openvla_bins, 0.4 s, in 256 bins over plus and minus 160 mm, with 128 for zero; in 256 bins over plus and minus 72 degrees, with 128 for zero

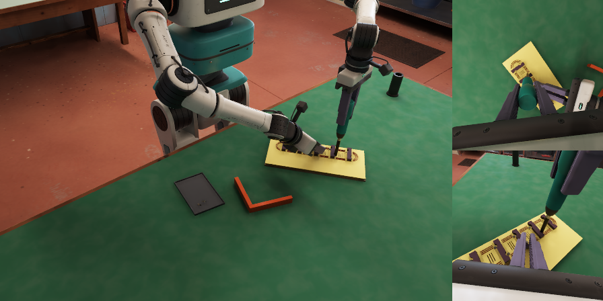R 299 -8 1303, 63 23 75, 56 53 -63, 9. L 356 -99 1218, -2 78 63, -65 47 -60, 35. Base. Camera 854, 1 -78 -63

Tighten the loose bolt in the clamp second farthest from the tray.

128 128 128 128 128 128 19 128 131 131 128 128 128 48 128 128 128
